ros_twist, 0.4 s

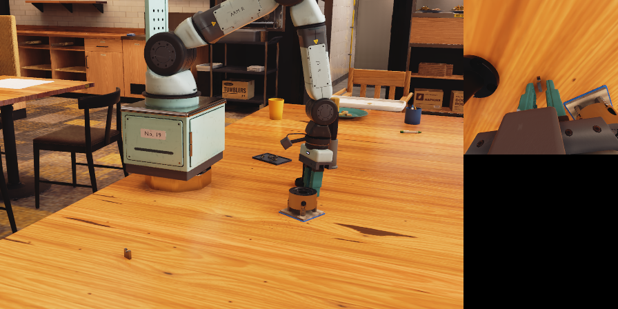R 396 26 21, -5 -5 -100, 69 -73 0, 20. Camera 705 -1314 498, -36 89 -27, 92 38 1

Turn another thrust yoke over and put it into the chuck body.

twist: {linear: {x: -0.011, y: -0.010, z: -0.001}, angular: {x: 0.49, y: -0.52, z: 0.00}}
gripper: {position: 0.020}
